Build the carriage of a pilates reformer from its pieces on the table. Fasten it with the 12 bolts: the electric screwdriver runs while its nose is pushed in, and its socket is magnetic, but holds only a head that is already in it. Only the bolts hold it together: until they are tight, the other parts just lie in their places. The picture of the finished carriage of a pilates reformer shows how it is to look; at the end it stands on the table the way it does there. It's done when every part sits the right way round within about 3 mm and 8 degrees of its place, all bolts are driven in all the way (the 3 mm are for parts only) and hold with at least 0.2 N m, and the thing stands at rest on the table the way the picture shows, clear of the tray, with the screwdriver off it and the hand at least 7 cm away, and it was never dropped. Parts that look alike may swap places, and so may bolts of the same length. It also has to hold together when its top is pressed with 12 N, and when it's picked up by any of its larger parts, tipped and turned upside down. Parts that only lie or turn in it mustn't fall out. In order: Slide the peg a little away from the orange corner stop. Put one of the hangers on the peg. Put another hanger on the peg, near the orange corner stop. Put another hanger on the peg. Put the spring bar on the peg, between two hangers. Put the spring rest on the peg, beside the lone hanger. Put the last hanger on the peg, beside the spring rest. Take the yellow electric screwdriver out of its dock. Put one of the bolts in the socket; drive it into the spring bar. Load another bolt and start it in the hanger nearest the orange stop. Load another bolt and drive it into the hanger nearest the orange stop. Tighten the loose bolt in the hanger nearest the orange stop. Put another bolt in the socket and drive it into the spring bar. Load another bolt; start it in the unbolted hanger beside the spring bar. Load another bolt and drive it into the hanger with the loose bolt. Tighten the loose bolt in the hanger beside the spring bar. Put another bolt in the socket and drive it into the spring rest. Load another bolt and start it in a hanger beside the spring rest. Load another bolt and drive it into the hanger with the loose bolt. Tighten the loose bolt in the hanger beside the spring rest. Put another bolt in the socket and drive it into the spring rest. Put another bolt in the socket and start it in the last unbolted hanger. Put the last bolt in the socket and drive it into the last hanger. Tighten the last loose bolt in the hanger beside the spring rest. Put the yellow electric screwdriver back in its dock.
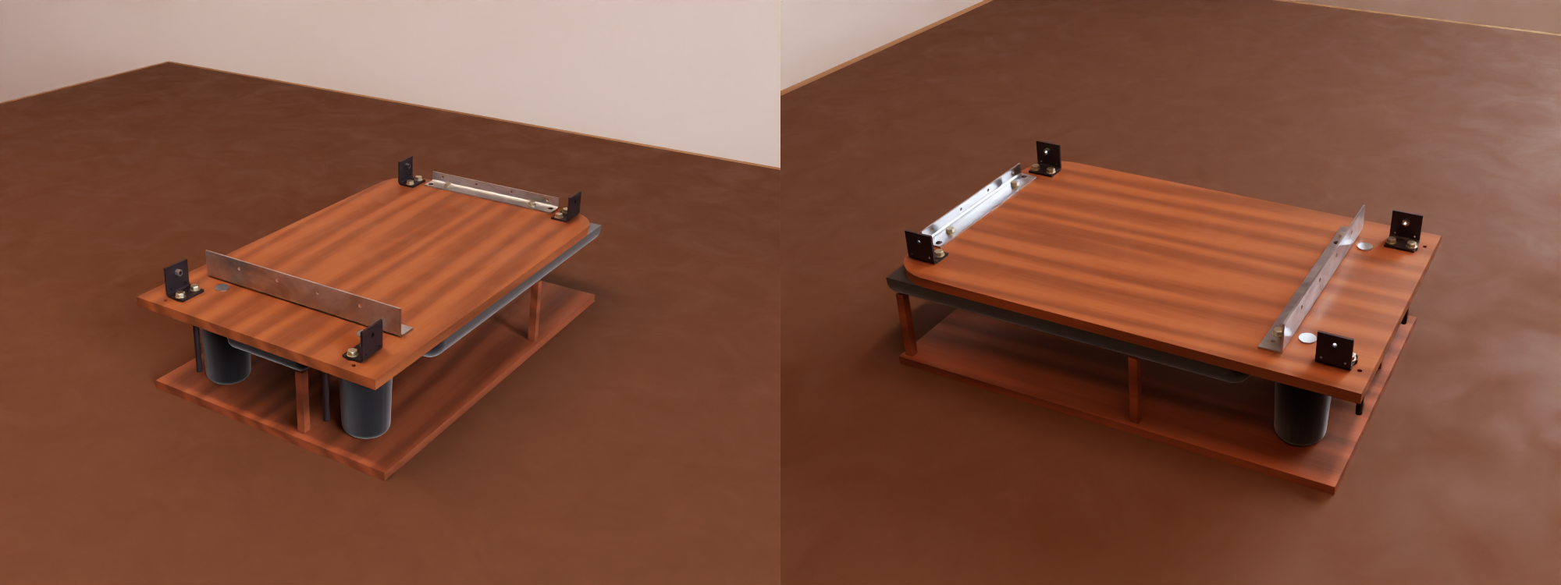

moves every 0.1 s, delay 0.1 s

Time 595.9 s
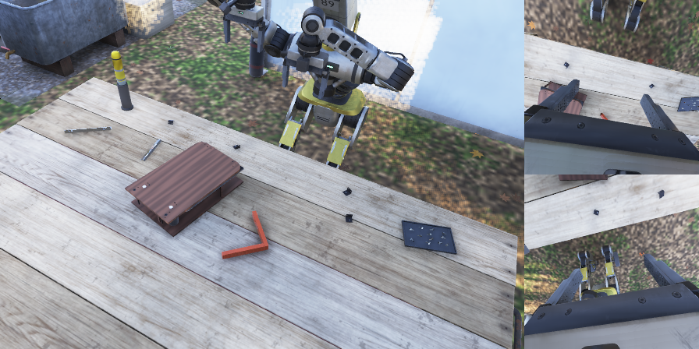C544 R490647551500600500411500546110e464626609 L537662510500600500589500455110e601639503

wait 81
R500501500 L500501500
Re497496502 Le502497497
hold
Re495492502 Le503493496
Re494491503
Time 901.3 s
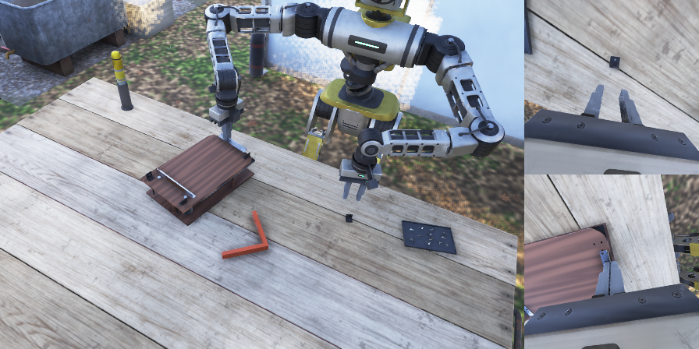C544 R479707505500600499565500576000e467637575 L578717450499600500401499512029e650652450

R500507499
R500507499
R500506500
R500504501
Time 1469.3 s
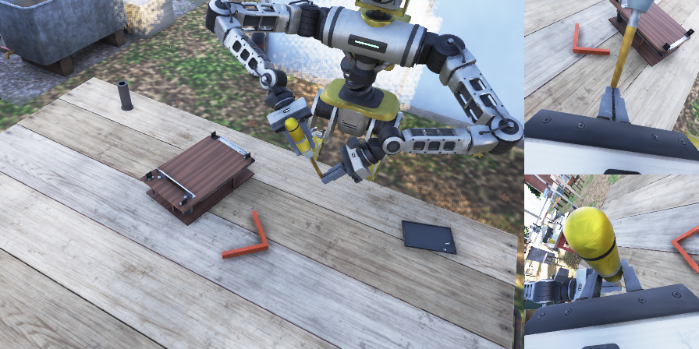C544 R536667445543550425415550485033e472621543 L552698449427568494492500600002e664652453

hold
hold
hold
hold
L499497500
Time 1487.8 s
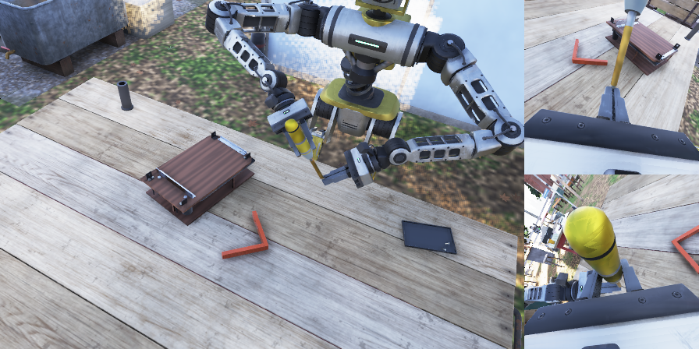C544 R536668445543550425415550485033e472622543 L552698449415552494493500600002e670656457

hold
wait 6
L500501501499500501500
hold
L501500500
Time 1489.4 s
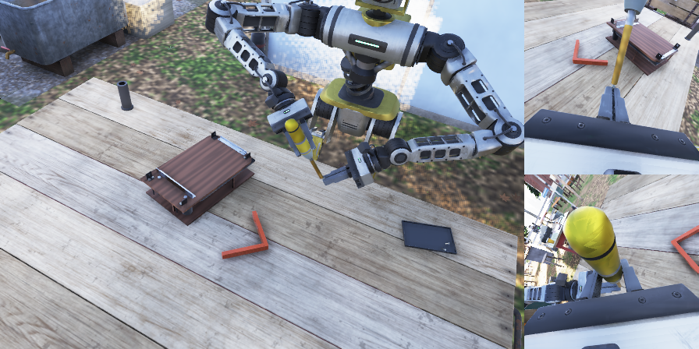C544 R536668445543551425415550485033e472622543 L553698449415552494493501600002e671657458

L498500501
L499498501
L499498500e499496497
L500497500
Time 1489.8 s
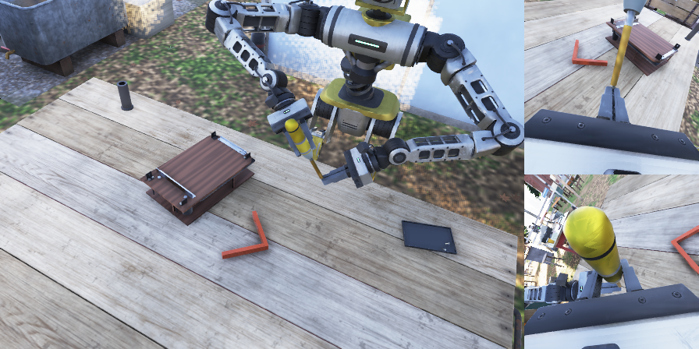C544 R536668445543551425415550485033e472622543 L552698449415552494493501600002e670656457

L500497500
L499496501
L497494501
L496492501
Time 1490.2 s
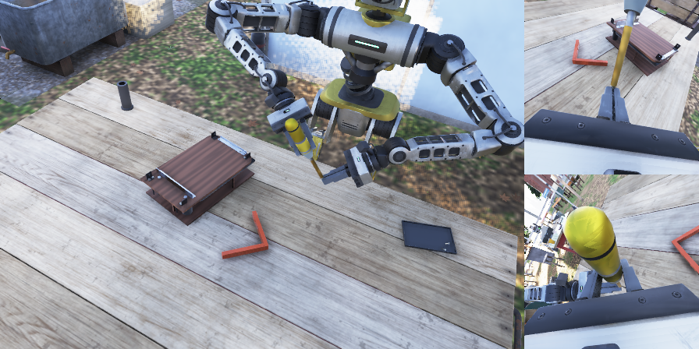C544 R536667445543550425415550485033e472621543 L552697449415552493493501600002e670656457

L495492501500500501500
L495492501
L496492501
L496493501
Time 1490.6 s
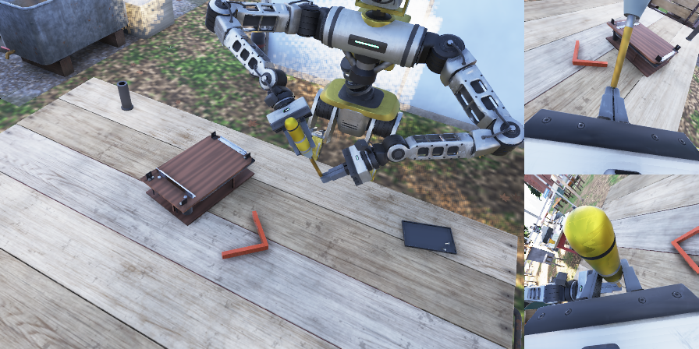C544 R536667445543550425415550485033e472621543 L551696449415553494492500600000e669656456

hold
hold
L499497500
L500499500
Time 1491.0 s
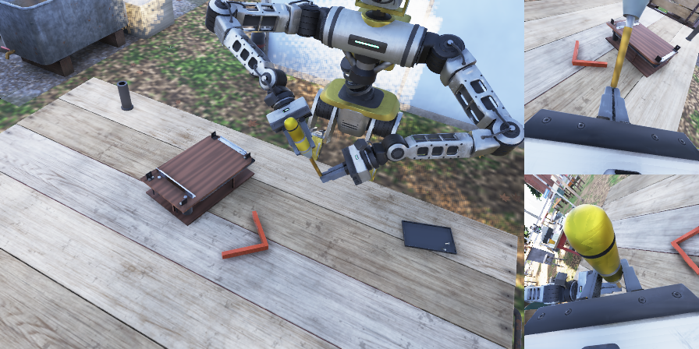C544 R536666445543550425415550485033e472621543 L551696449416553493492500600002e669656456

L501500500
L502500500
hold
hold
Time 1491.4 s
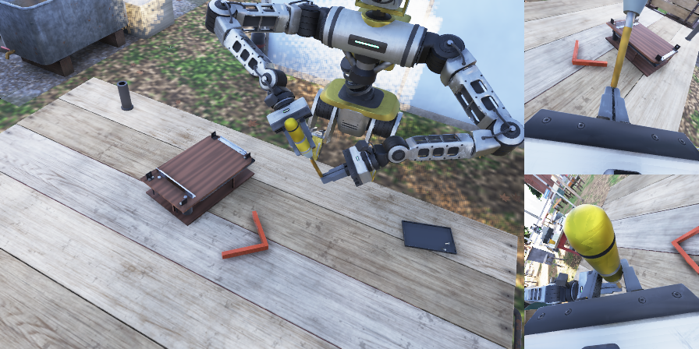C544 R536667445543550425415550485033e472622543 L551697449415552493493500600002e669656457

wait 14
L501500500
L502503500
L503504500
L504502500501500499500
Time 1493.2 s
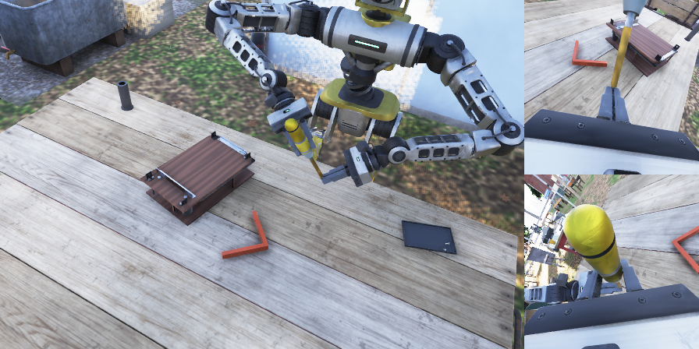C544 R536667445543550425415551485033e472622543 L552698449415552494493500600002e670656457

hold
hold
hold
hold
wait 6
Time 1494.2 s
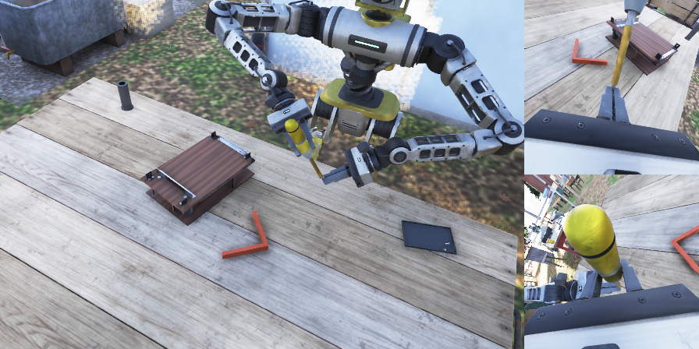C544 R536668445543551425415550485033e472622543 L552698449415552494493500600002e670656457

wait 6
L500501501
L499502501
hold
L499500500
L499498500
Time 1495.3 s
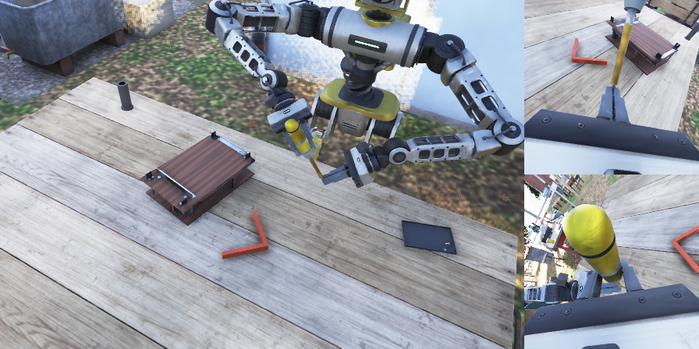C544 R536668445543551425415550485033e472622543 L552698449415552494493499600002e670656457

L498497499
L498497500
L499497500
L499496500
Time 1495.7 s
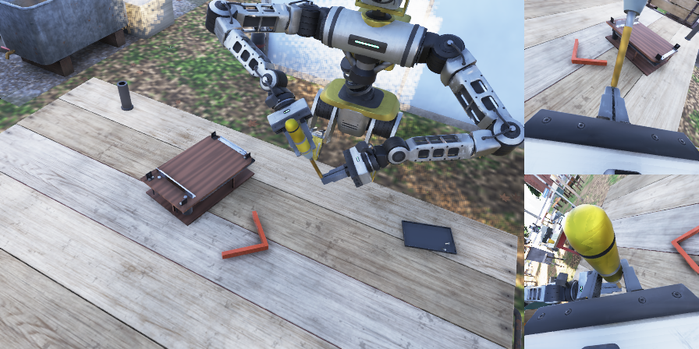C544 R536667445543550425415550485033e472622543 L551698449415553494493500600002e669656457

L498494500
L497492500
L496491501
L496492501
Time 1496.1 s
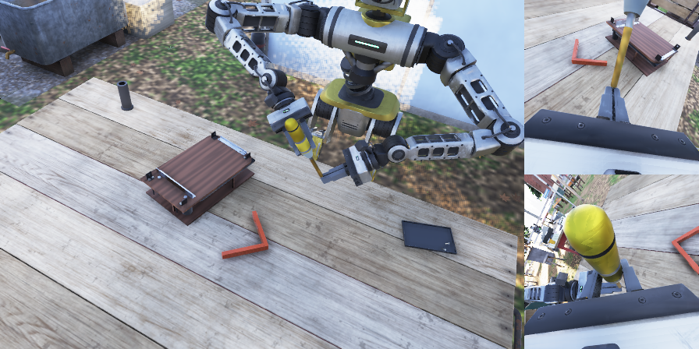C544 R536667445543550425415550485033e472621543 L551697449416554494492499600002e669656456

L496493501
hold
L497494501
L497495501
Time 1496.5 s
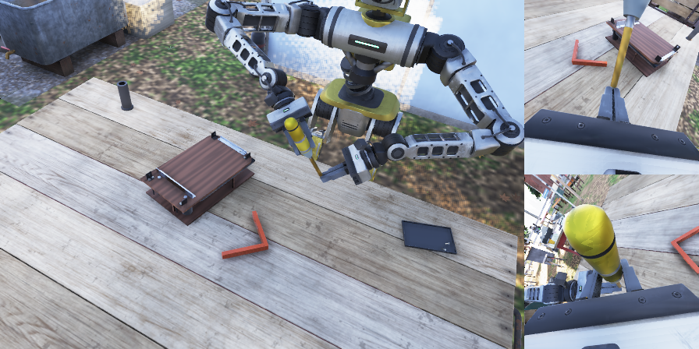C544 R536667445543550425415550485033e472621543 L551696449416554494492499600002e668656456

L499497501
L500500501
L500501502
hold
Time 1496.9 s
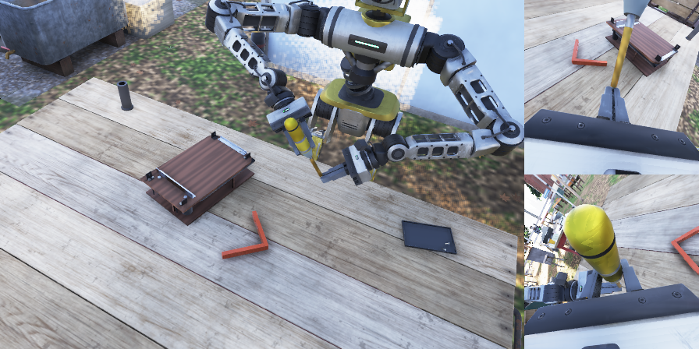C544 R536667445543550425415550485033e472621543 L551697449416554494492499600002e669656456

L499498501
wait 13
L500499501
L502502501
L503503501
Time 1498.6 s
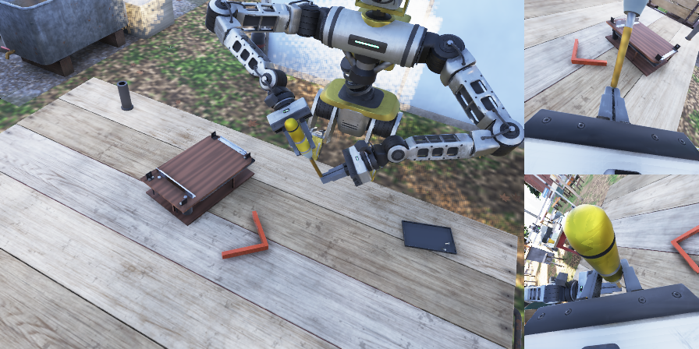C544 R536667445543551425415550485033e472621543 L551697449415553494492500600002e669657457

L503502501500501501500
hold
hold
hold
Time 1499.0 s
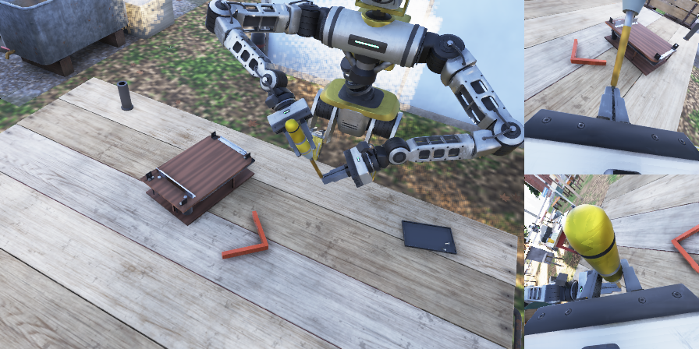C544 R536668445543551425415550485033e472621543 L552698450415552495493500600002e670656457

hold
L500501501
hold
hold
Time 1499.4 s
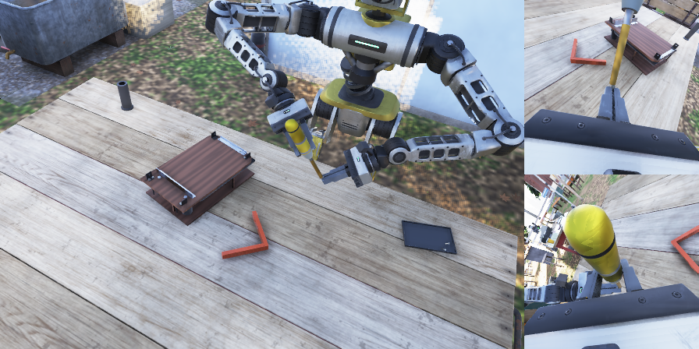C544 R536668445543551425415550485033e472622543 L552698450415552495493499600002e670657457

hold
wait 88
L500501499
L499501498
L498500498
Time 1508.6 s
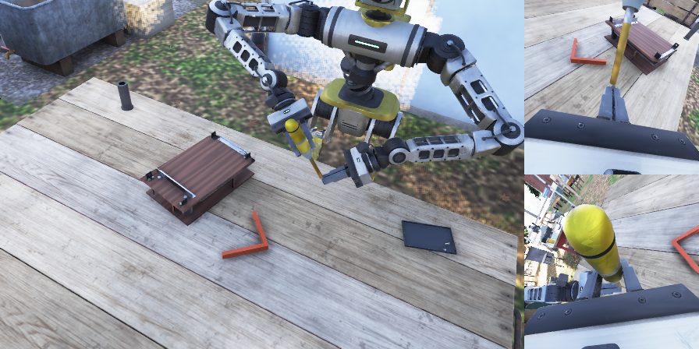C544 R536668445543551425415550485033e472622543 L552699449415552495493499600002e670657457

L499498499
L499498500
L499498500
L499498500
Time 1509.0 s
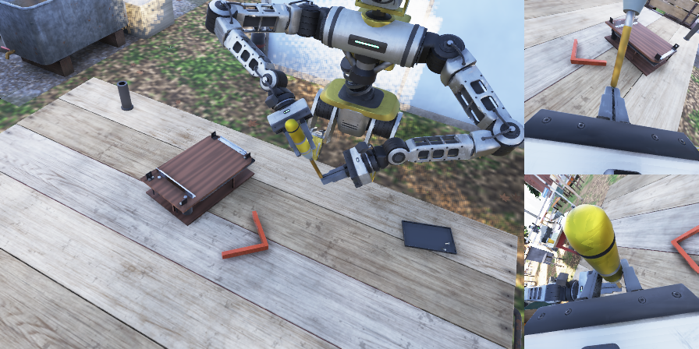C544 R536668445543551425415550485033e472622543 L551698449415552495493499600002e669657457

L499497499
L498495499
L496493500
L495492500499500501500
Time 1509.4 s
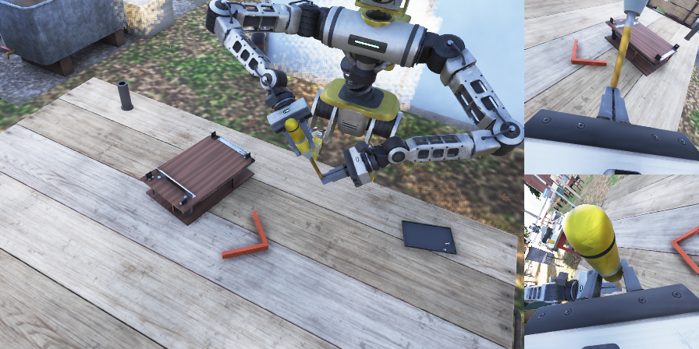C544 R536667445542550425415550485033e472621543 L551697449415553495493499600002e669656456

L495491500
L496492500
L496493500
L496493501
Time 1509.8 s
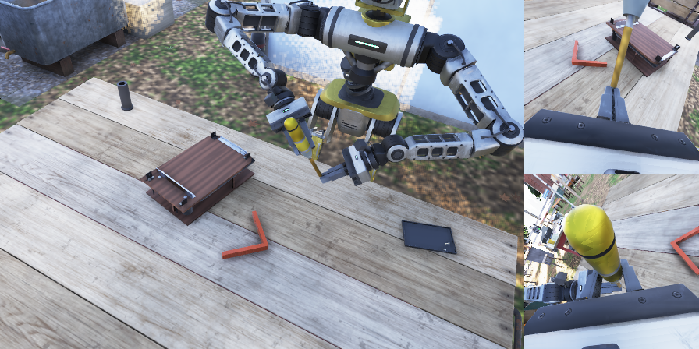C544 R535667444542550425414550485033e472621543 L550696449416554494493500600002e668656456

hold
L497496502e499498499
L499498501
L500499501
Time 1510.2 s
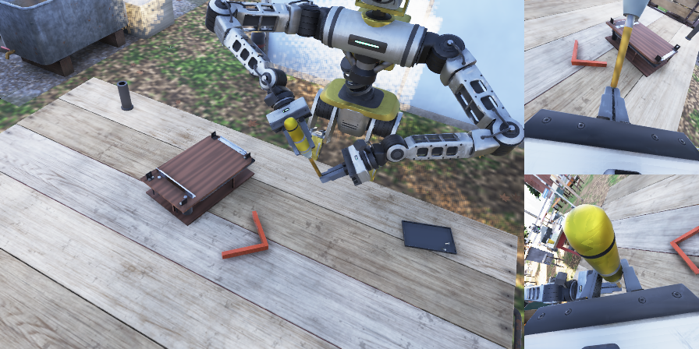C544 R535667445542550425414550485033e472621543 L550697449416553494493500600002e668655456

L501500501
hold
L500498501
hold
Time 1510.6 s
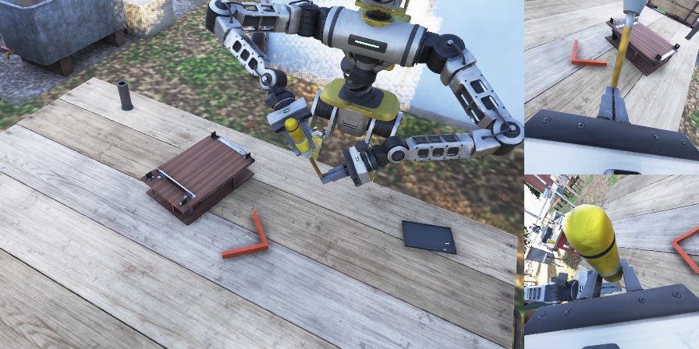C544 R536667445543550425415550485033e472621543 L551697449415553494493500600002e669656456

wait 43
L499498500
L500499500
L500501500
L501502501
L502503500
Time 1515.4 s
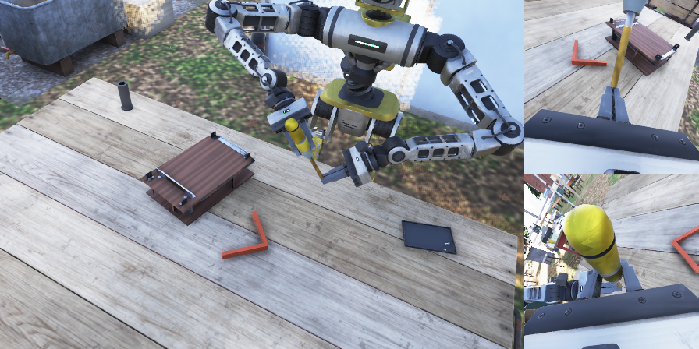C544 R536667445543550425415550485033e472622543 L551698449415552494493500600002e669656457

L503504500
L502504500
L501503500
L501502500
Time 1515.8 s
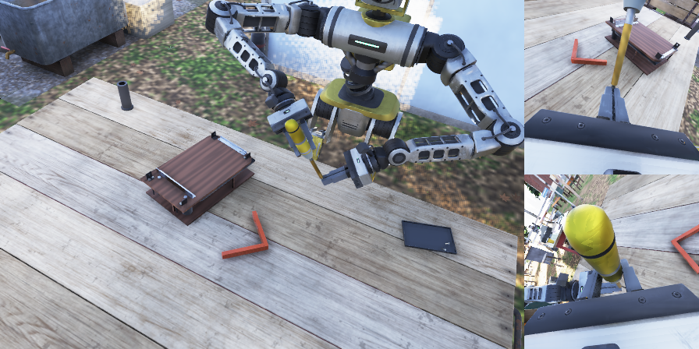C544 R536668445543551425415550485033e472622543 L552699449415552494493500600002e670656457

hold
L500501500
hold
hold
hold
